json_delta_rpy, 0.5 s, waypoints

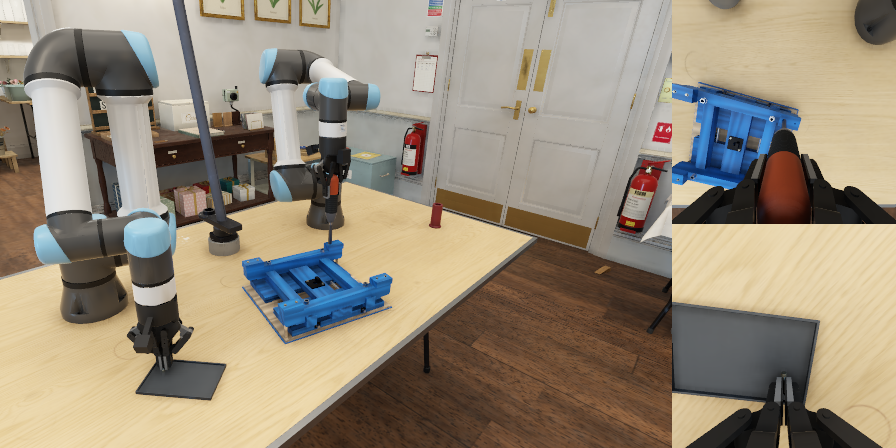R 395 -403 28, 0 -1 -100, -70 -72 0, 2. L 332 155 263, 2 0 -100, 0 100 0, 36. Camera 1106 -685 624, -62 69 -38, 73 68 4

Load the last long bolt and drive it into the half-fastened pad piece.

{"right": {"position": {"x": 0.1, "y": -0.2, "z": 9.5}, "rotation": {"roll": 0.7, "pitch": 0.9, "yaw": -2.0}, "grip": 0.00}, "left": {"position": {"x": -0.9, "y": -0.3, "z": 3.0}, "rotation": {"roll": -0.2, "pitch": -0.2, "yaw": 0.0}, "grip": 0.01}}
